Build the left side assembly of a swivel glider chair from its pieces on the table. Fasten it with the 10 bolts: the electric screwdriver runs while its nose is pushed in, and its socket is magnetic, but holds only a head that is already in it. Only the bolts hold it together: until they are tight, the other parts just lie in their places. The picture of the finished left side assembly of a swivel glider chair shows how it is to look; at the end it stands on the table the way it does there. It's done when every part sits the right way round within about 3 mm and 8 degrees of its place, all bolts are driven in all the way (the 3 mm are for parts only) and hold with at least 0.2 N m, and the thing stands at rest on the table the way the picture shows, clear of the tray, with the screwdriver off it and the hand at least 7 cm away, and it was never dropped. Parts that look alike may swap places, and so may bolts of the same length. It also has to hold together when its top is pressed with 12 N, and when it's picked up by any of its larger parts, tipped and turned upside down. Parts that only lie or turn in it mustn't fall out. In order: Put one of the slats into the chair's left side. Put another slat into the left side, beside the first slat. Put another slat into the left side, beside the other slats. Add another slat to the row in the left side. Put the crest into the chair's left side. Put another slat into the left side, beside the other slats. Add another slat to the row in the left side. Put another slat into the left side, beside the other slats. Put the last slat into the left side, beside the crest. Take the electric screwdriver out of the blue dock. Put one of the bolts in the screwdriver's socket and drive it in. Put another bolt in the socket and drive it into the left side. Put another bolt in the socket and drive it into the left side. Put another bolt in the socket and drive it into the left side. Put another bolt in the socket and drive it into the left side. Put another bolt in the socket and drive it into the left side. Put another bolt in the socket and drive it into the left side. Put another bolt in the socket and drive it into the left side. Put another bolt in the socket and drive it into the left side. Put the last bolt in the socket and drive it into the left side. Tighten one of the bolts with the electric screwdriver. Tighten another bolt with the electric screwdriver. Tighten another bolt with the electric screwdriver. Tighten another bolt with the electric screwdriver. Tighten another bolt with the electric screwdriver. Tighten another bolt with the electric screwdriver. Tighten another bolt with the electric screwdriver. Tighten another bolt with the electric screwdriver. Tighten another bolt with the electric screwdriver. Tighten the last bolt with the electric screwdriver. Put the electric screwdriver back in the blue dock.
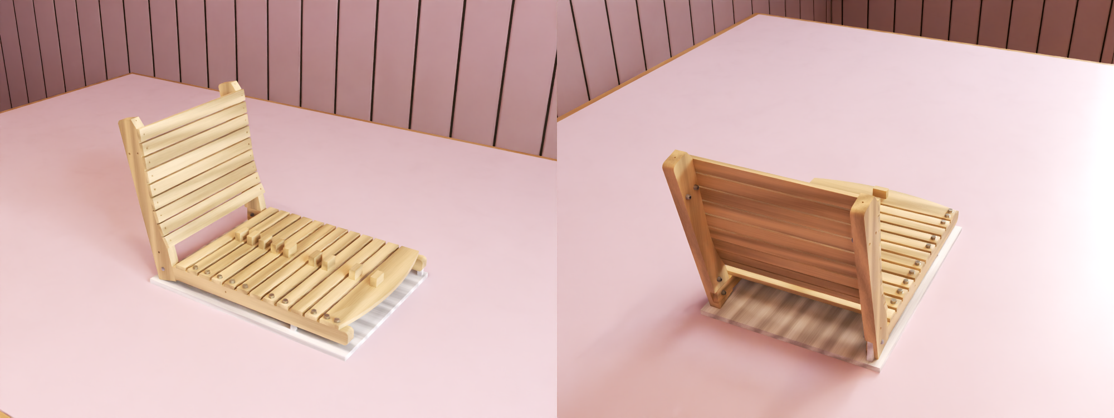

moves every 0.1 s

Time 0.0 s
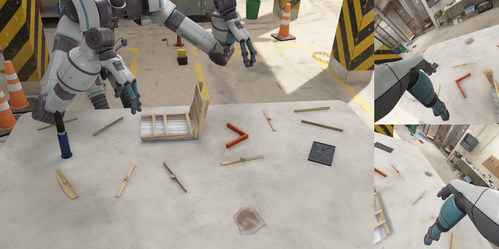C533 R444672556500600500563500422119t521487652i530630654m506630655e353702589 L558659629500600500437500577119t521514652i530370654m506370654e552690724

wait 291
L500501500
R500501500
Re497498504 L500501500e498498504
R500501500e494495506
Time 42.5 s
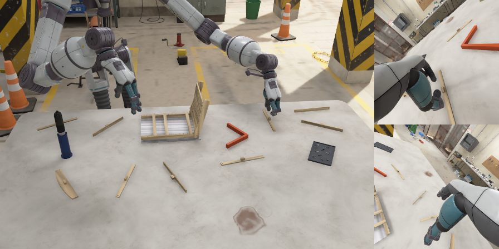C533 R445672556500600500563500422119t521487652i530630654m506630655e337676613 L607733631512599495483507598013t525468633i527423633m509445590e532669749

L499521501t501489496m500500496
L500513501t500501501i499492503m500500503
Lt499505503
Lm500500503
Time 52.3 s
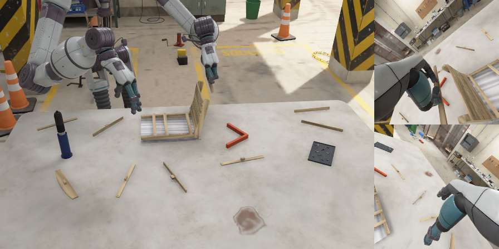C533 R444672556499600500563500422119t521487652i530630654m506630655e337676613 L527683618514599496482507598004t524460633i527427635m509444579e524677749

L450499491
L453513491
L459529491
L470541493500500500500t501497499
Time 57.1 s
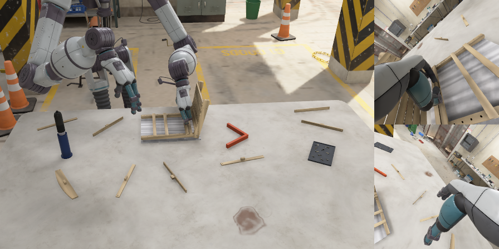C533 R444672556500600500563500422119t521487652i530630654m506630655e337676613 L502733614515599497481506598004t525461633i527427635m509444579e502694754

L501501500
L501502500
L500502500
hold
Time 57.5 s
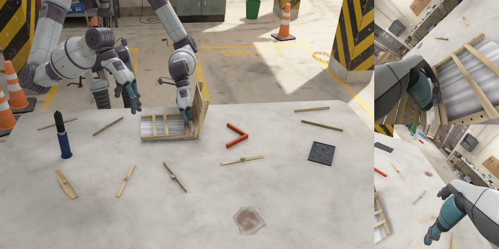C533 R444672556500600500563500422119t521487652i530630654m506630655e337676613 L502734614515599497481506598005t525461633i527427635m509444579e502694755

hold
hold
hold
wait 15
L499501501
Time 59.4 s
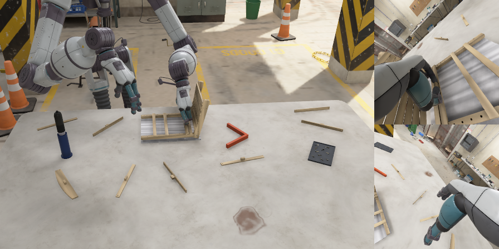C533 R444672556500600500563500422119t521487652i530630654m506630655e337676613 L502734614515599497481506598005t525461633i527427635m509444579e502694755

hold
hold
hold
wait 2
L499501500
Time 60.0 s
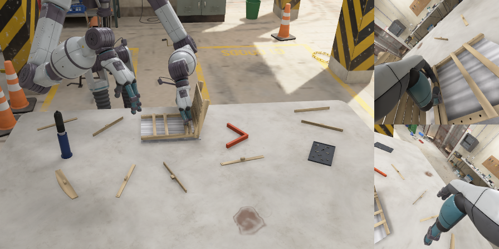C533 R444672556500600500563500422119t521487652i530630654m506630655e337676613 L502734614515599497481506598005t525461633i527427635m509444579e502694755

L499502500
L500502500
hold
hold
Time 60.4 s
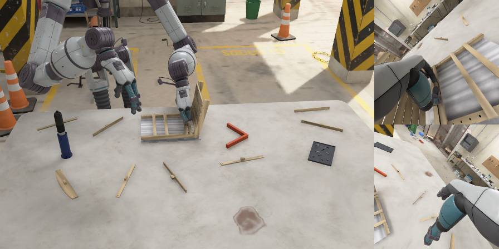C533 R444672556500600500563500422119t521487652i530630654m506630655e337676613 L502734614515599497481506598004t525461633i527427635m509444579e502694755

hold
Lt500497500
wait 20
L500501500t500498500i500503499
Lt500499500i500501500
Lt500501500i500499500
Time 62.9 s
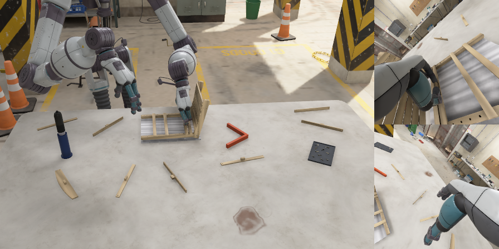C533 R444672556500600500563500422119t521487652i530630654m506630655e337676613 L502734614515599497481506598005t524461633i527427635m509444579e502694755

hold
Lt500501500i500499500
Lt500502500i500499500
Lt501504500i500497500
hold
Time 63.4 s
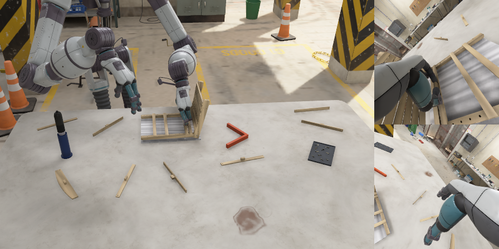C533 R444672556500600500563500422119t521487652i530630654m506630655e337676613 L502734614515599497481506598008t524463633i527425635m509444579e502694755

Li500497500
Lt500502501
Lt500505501i499495500m500501503
L500500500t500506500m500501507
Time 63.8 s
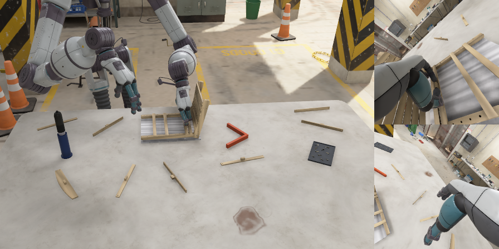C533 R444672556500600500563500422119t521487652i530630654m506630655e337676613 L502734614515599497481506598014t525467633i526419635m509445581e502694755

L500499500t499505500m500500507
L500498500m500500508
L500496500t500499500m500500507
L500496500t500496500
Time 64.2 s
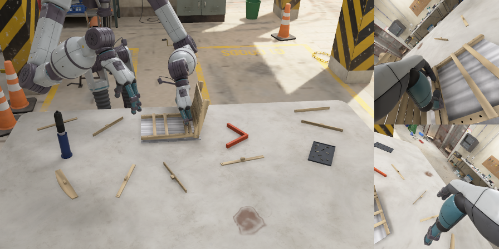C533 R444672556500600500563500422119t521487652i530630654m506630655e337676613 L502733614515599497481506598018t524470633i526418635m509445591e502694755

L500495500m500500503e505497501
L500495500
L500495500
L500498500
